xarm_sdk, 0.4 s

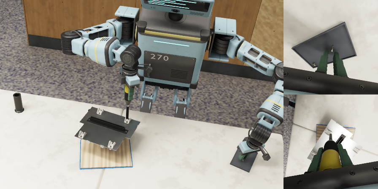R 430 -151 294, 0 0 -100, 83 57 0, 35. L 425 423 26, -22 -12 -97, 49 -87 0, 14. Base. Camera 1718 47 1291, -79 -9 -60, -16 98 7
right.set_servo_cartesian([429.8, -151.0, 294.4, -179.8, -0.1, 124.4])
right.set_gripper_position(272)
left.set_servo_cartesian([425.0, 422.9, 26.4, 179.9, 14.4, 29.5])
left.set_gripper_position(111)
base.move(0.0, 0.0, 0.0)

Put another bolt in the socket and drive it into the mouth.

right.set_servo_cartesian([429.4, -151.0, 295.6, -179.8, 0.0, 124.4])
right.set_gripper_position(195)
left.set_servo_cartesian([386.4, 424.9, 43.5, 180.2, 1.0, 29.2])
base.move(0.0, -0.2, 0.0)
